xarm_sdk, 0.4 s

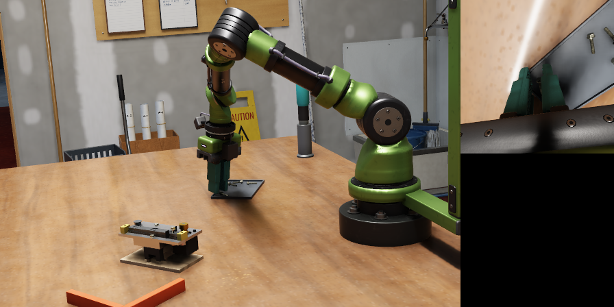R 235 -383 24, 7 -12 -99, -87 -50 0, 16. Camera 561 1185 455, -22 -95 -22, -97 24 -7
arm.set_servo_cartesian([235.1, -383.4, 24.2, -179.7, -8.2, -60.2])
arm.set_gripper_position(148)

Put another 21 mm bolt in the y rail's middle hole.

arm.set_servo_cartesian([234.6, -382.9, 20.1, -179.8, -8.3, -60.2])
